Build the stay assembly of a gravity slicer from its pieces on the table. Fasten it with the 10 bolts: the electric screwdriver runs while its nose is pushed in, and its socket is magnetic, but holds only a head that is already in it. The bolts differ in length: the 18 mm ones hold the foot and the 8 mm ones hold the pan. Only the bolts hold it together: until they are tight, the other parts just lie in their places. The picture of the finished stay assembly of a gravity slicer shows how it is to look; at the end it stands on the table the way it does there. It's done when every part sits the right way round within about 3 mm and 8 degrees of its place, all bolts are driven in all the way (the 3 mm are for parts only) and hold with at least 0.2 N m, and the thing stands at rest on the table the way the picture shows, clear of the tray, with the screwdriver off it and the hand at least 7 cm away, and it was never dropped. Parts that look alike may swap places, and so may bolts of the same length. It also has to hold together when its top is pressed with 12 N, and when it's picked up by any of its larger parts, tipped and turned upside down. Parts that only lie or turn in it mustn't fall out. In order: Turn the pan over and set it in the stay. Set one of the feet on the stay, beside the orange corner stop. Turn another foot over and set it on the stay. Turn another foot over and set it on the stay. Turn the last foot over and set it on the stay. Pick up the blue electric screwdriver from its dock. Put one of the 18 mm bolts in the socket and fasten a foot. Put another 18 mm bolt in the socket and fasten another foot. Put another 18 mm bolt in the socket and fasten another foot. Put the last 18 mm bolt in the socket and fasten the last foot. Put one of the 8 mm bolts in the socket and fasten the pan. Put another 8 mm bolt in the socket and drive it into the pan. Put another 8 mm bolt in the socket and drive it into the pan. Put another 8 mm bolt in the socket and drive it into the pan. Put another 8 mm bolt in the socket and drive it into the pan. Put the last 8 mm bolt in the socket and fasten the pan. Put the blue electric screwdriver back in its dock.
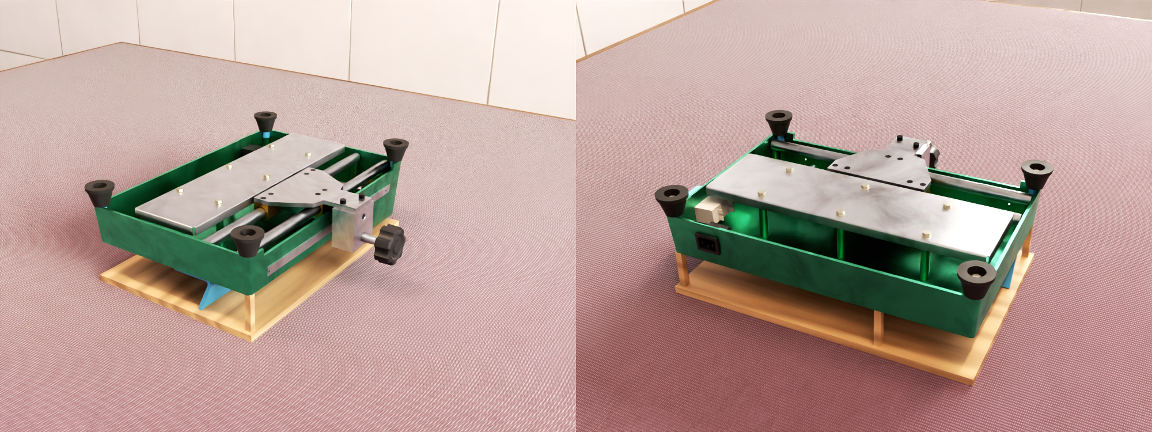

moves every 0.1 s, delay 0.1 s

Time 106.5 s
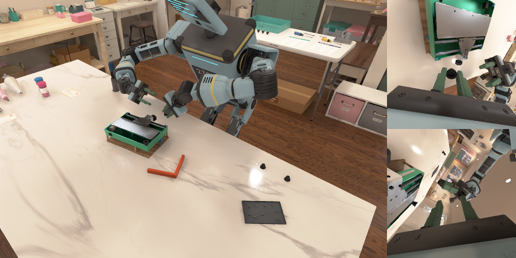C537 R450660521575501434546428552042e405649633 L468672505457581539439442553024e563606460

R484499512521500482500 L501506499480500477500
R485498513521500482500e498486510 L501506498482500479500
R486499513520500483500 L501504499485500482500
R487499510518500485500 L501503500490500488500
R489500508515500487500 L501502500494500493500
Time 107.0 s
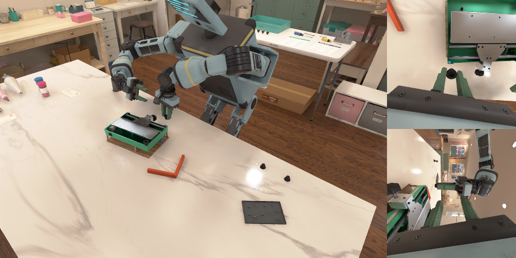C537 R442659527575500434515403517042e404642639 L469675504494600506425491565024e539591475

R492500506510500491500 L501501499497500497500
R496500503506500495500
R498500501503500498500
hold
hold
